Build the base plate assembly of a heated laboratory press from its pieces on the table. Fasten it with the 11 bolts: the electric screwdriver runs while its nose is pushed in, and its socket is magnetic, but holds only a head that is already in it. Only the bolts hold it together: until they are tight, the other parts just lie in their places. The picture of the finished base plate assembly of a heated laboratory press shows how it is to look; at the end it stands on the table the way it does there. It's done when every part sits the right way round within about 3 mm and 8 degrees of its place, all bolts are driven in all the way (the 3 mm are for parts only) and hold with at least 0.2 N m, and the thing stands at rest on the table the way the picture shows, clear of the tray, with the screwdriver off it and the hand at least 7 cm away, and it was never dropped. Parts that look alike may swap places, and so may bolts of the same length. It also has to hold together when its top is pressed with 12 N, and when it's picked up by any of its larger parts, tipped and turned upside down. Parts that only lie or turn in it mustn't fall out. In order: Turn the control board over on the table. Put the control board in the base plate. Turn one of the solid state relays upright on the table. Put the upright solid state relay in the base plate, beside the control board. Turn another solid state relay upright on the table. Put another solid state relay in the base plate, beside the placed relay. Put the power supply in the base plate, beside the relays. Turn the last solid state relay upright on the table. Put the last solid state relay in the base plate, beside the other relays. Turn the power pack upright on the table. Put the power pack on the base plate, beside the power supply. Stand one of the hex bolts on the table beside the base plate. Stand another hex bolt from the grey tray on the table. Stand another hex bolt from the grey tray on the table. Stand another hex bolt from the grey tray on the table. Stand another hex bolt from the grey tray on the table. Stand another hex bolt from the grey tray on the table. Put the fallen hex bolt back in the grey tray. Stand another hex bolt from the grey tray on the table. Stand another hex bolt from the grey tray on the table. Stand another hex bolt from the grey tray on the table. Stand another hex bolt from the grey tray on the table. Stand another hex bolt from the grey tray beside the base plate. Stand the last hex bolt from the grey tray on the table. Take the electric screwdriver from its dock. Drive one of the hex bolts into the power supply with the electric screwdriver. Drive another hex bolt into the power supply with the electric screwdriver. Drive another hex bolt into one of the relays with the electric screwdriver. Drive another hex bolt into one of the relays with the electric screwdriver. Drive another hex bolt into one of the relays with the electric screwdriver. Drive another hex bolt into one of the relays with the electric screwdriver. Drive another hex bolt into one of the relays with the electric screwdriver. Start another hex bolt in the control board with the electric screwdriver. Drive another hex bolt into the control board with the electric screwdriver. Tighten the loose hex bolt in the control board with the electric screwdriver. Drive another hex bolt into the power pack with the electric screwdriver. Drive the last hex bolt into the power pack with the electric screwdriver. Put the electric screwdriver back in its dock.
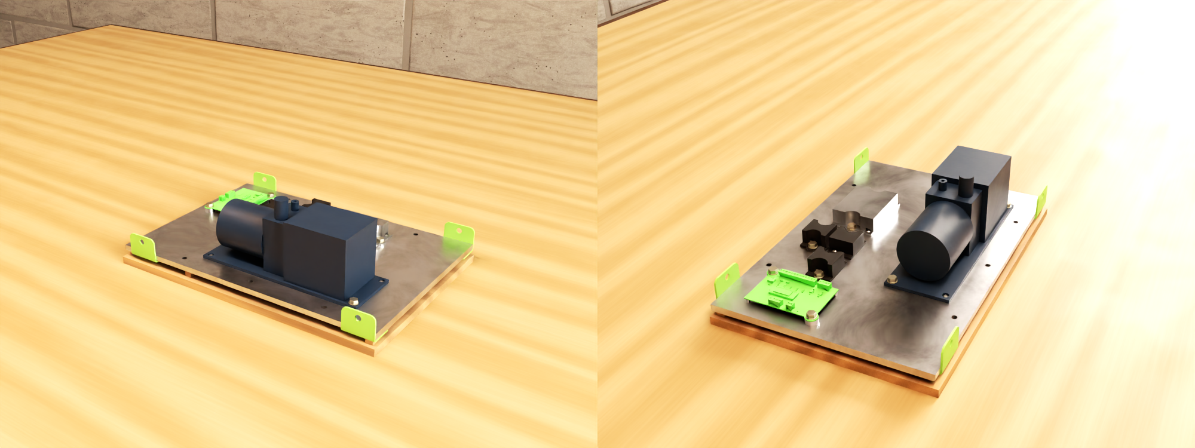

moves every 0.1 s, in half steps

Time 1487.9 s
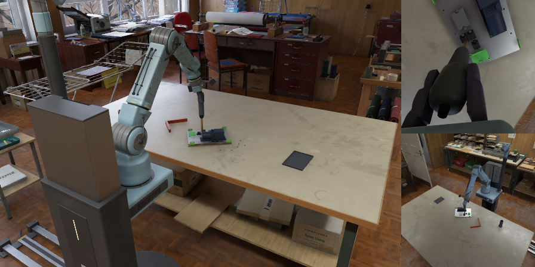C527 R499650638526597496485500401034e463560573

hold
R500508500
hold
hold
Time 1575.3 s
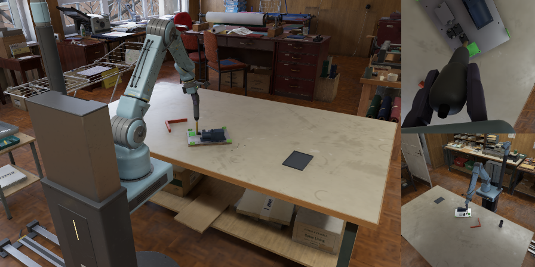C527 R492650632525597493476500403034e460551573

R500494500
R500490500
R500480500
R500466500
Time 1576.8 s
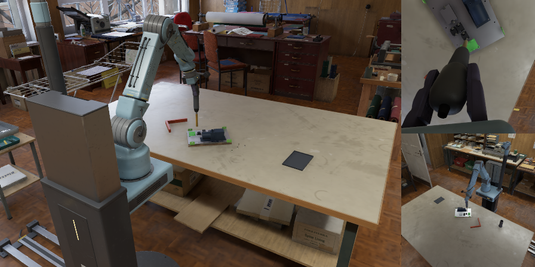C527 R492638632524597493476499403034e458547568

hold
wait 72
R504494499
R511488496500498500500
R524480489500496500500
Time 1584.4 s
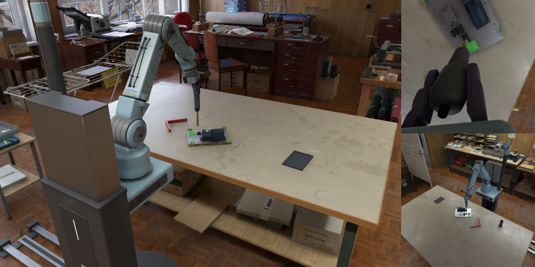C527 R494636631524597493477499403034e458547568

R542472481500492500500
R558474473500490500500
R569480467502488499500
R576488464502488499500
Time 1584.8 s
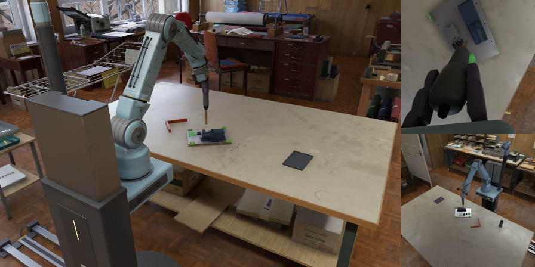C527 R507632625525597496485500401034e462546562

R580496463500486500500
R577504466500486500500
R577506466500486500500
R574510465500488500500
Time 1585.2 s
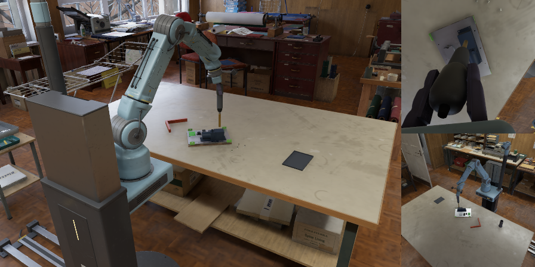C527 R524633617525597498495499400034e470547558

R573518465502488499500
R571526468502486499500
R568532469500488500500
R558542473500490500500
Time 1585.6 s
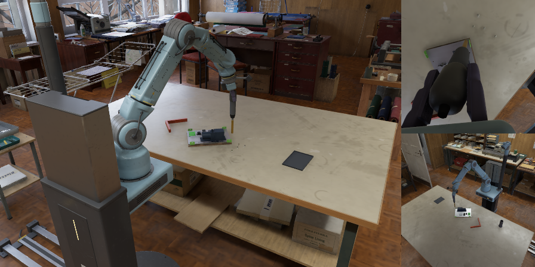C527 R540640610525597501504499400034e479551555

R546548479500492500500
R531546485500494500500
R516534492
R507518495502498499500
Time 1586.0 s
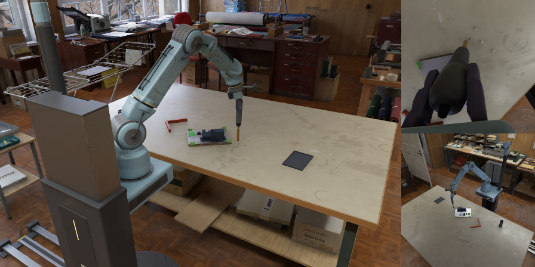C527 R546649607525597501508499400034e486556555

hold
hold
R498498501
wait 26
R499498498
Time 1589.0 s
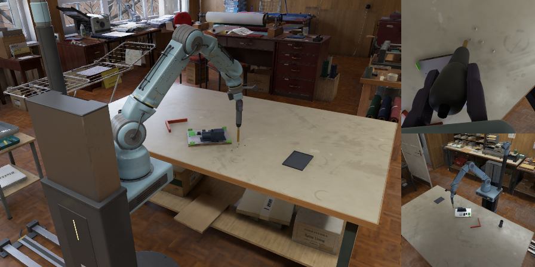C527 R546649607525597502509500400034e487556555

R501498496
R501500491
R502502487
R502502487
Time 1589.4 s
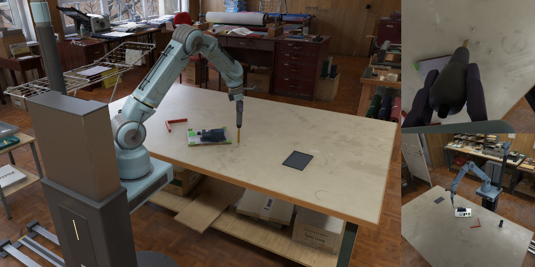C527 R546650605525597502509500400034e487556554

R501502491
R501500496
hold
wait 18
R501498497
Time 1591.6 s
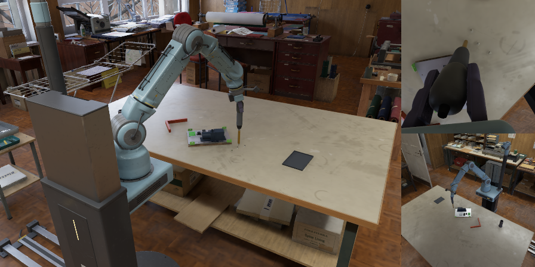C527 R546650604525597502509500400034e487556553

hold
R500498500
hold
hold
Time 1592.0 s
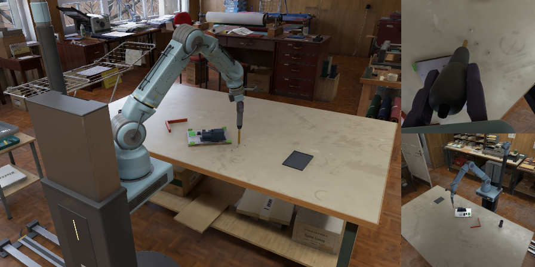C527 R547650604525597502509500400034e487556553

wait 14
R500500500
R500502500e497510499
R500502500
hold
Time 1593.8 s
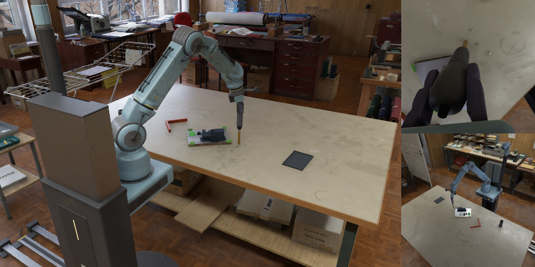C527 R547651604525597502509500400034e487557553

hold
hold
hold
hold
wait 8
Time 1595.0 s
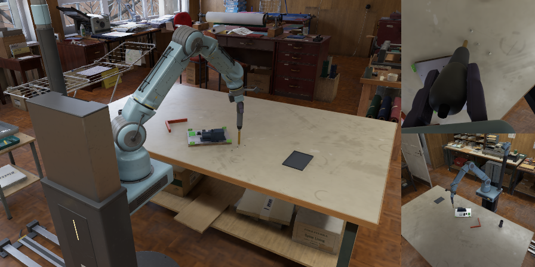C527 R547651604525597502509500400034e487557553

hold
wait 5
R499500498
R497502499
hold
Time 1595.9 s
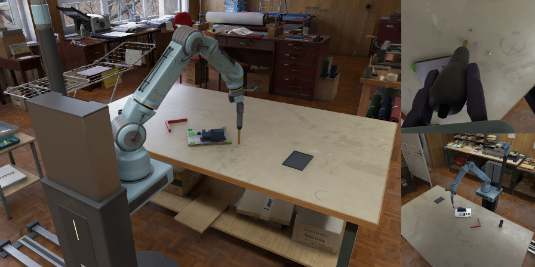C527 R546651604525597502509500400034e487557553

hold
hold
hold
hold
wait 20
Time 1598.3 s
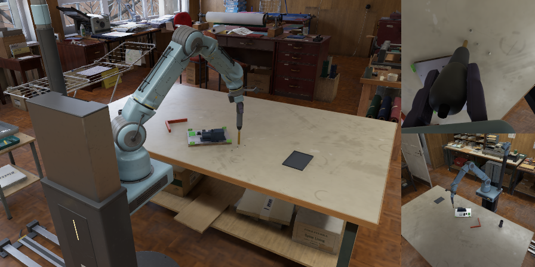C527 R546651604525597502509500400034e487557553

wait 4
R500498500
R500494500
R501488502
R498474511500504500500
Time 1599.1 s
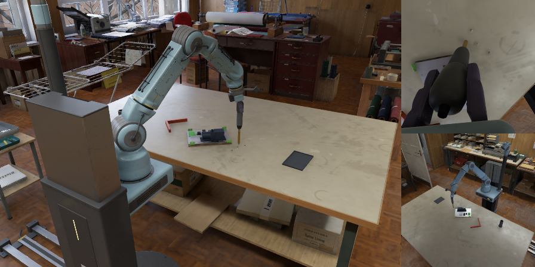C527 R546650604525597502508500400034e487557553

R493464522500510500500
R487460541500518500500
R480462556500526500500
R476470568500532500500
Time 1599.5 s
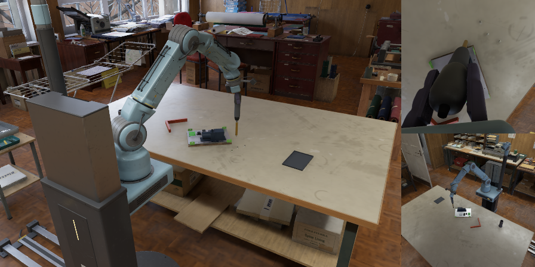C527 R543642614525597498492500400034e483557558

R472476571500534500500
R469484568499534498500
R466488565501534497500
R463492558502534499500
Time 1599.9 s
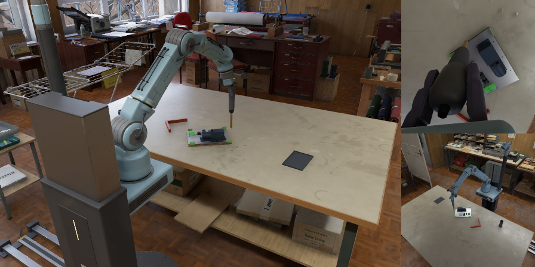C527 R536639629524597491466500406034e479561570

R459492553500534500500
R454494548500534500500
R449496542500534500500
R445498530500534500500
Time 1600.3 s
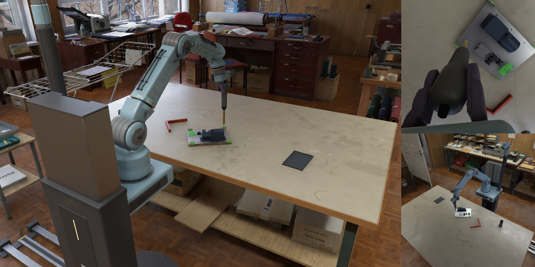C527 R526638639520597485443499418034e474566580

R439498524500536500500
R433500520500536500500
R431502514500534500500
R428504507500534500500
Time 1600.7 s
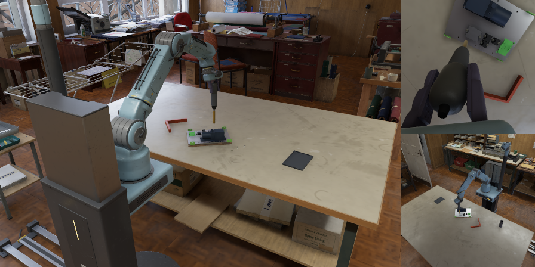C527 R511639643515597480423499436034e467565584

R424504502500534500500
R420508497500534500500
R421514492500534500500
R423518492500532500500
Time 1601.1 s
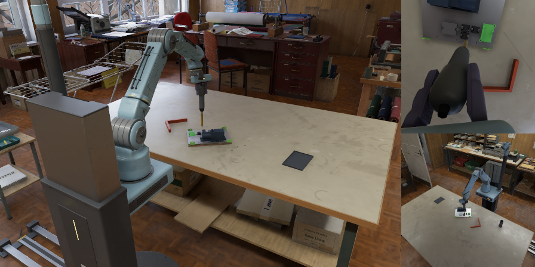C527 R494641642510597477409499459034e459562585

R433522492500528500500
R453522493500520500500
R473516495500512500500
R487506498
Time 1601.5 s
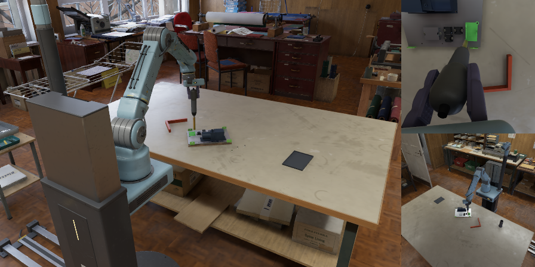C527 R485646641506597476404499471034e455560585

hold
hold
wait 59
R502498499
hold
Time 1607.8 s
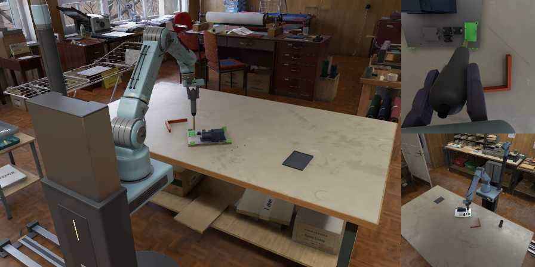C527 R485646641506597476404499471034e454560585

R502498499
R502500499
hold
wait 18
R502496499
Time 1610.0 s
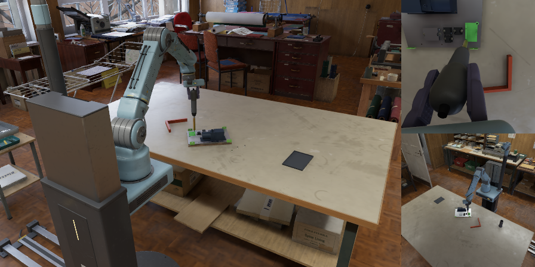C527 R485646641506597476404499471034e455560585

hold
hold
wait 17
R500500500
R500502500
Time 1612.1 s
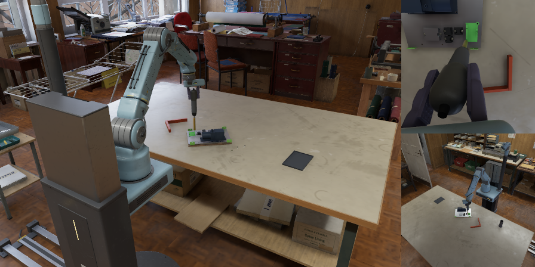C527 R485646640506597476404499471034e455560585

R500504500e499510498
hold
hold
hold
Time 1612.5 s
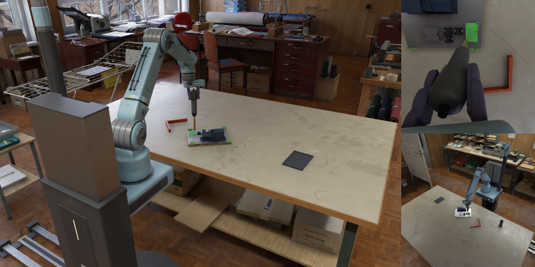C527 R485647640506597476404499471034e455562585

hold
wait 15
R498500501
R496500501
hold
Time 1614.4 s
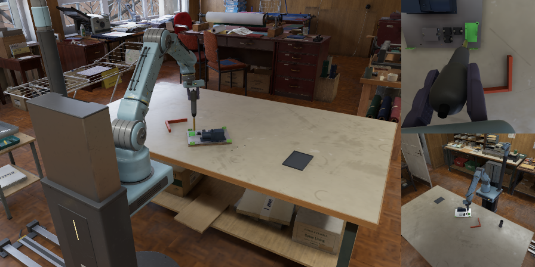C527 R485647641506597476404499471034e455562585

hold
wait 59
R502498499
hold
hold
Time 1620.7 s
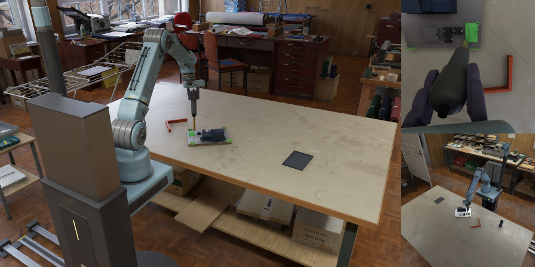C527 R485647641506597476404499471034e455562585

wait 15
R499500498
R499504498
R500504500
hold
hold
